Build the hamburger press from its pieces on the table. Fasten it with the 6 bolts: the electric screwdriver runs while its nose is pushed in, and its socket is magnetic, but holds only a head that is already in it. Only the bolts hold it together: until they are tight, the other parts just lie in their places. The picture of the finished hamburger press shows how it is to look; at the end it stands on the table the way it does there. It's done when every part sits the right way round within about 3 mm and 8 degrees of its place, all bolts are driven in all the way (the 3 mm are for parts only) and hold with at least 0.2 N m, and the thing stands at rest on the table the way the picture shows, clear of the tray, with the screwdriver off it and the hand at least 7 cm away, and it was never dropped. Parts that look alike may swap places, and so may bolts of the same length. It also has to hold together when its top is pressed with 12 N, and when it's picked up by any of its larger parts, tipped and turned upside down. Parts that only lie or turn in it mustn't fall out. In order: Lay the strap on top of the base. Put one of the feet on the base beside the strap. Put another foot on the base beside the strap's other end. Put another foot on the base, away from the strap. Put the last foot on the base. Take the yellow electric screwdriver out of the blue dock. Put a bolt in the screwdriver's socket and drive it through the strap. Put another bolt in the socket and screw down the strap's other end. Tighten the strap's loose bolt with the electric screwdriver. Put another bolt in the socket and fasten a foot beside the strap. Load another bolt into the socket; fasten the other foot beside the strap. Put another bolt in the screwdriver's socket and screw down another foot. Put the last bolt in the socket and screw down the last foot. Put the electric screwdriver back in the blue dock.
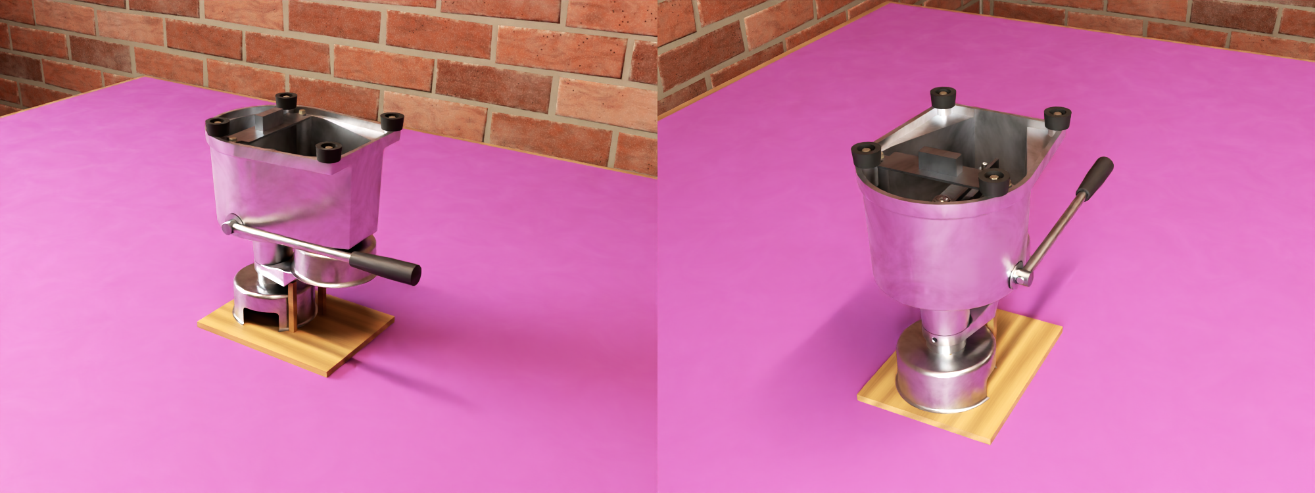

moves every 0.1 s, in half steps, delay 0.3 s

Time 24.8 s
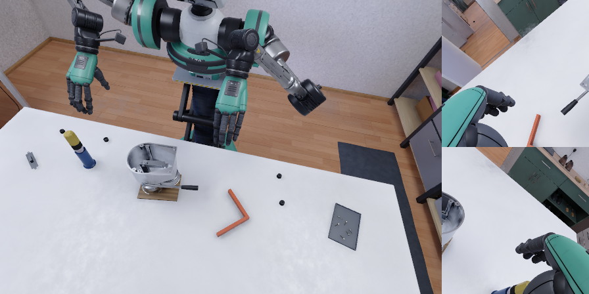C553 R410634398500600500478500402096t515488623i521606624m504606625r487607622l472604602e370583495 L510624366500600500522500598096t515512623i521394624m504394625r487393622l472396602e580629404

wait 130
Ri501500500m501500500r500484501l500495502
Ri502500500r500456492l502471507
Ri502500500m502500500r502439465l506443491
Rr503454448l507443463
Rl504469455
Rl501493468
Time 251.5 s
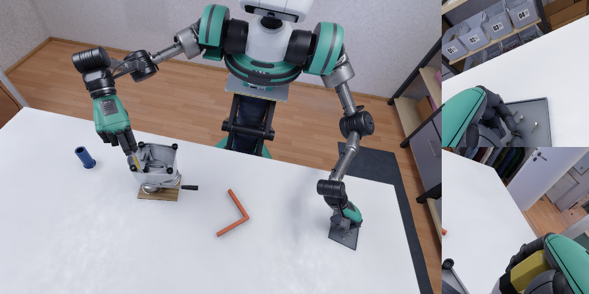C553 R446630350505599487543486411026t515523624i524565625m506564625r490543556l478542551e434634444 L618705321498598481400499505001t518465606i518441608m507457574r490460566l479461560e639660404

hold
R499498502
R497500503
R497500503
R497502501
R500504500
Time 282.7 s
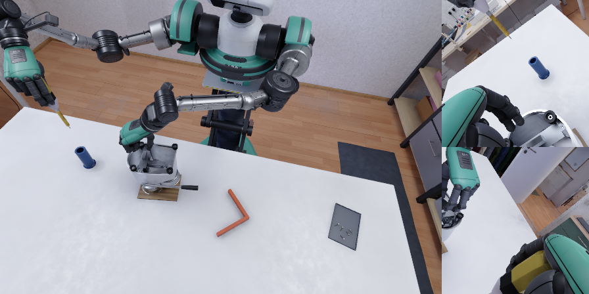C553 R385620382505599487543486411026t515523624i523565625m506565625r490543556l478542551e401628463 L448650363500600499600500495029t515475625i524431626m506431625r490460566l479461560e548614392

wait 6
Rm500489496
hold
hold
hold
hold
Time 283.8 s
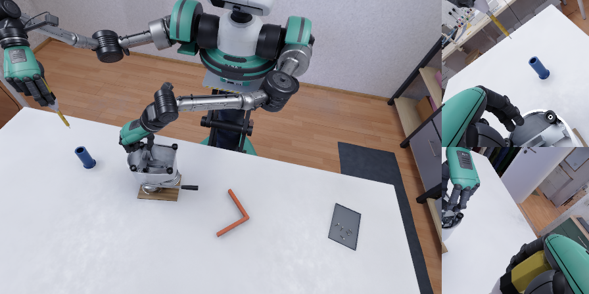C553 R385621382505599487543486411026t515523624i523565625m506565625r490543556l478542551e401628463 L448650363500600499600500495030t515475625i523431626m506431625r490460566l479461560e548614392

hold
hold
hold
hold
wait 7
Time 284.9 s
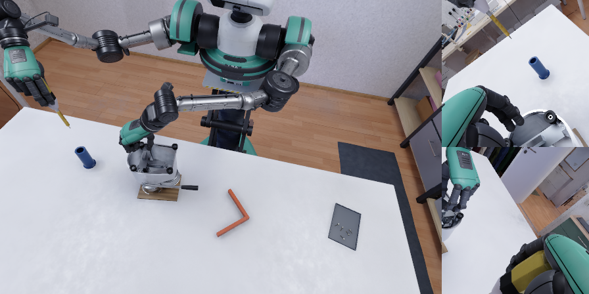C553 R385621382505599487543486411026t515524624i523565625m506565625r490543556l478542551e401628463 L448650363500600499600500495030t515475625i523431626m506431625r490460566l479461560e548614392

hold
hold
hold
hold
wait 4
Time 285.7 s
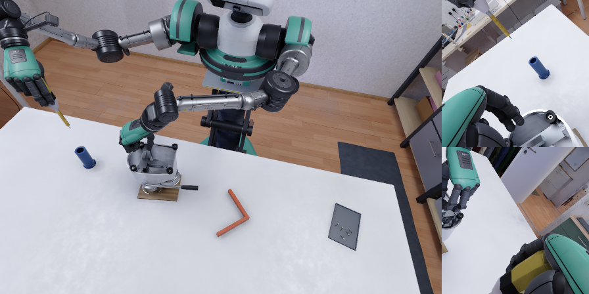C553 R385621382505599487543486411026t515524624i523565625m506565625r490543556l478542551e401628463 L448650363500600499600500495030t515475625i523431626m506431625r490460566l479461560e548614392

L502500501t500497500i500503500m500503500
L501506503t500494499i500504499m500502499r500500499
L501516503t501491498i500505499m500504499r500500497l500500497e503498497
L499528504500498500500t501490498i500505499m500504499l501500497e506496496
L499536502t500492498m500504499r500500497e505498498
Rt503528491 L501534503502498501500t500495499i500503499r500500497l501499497
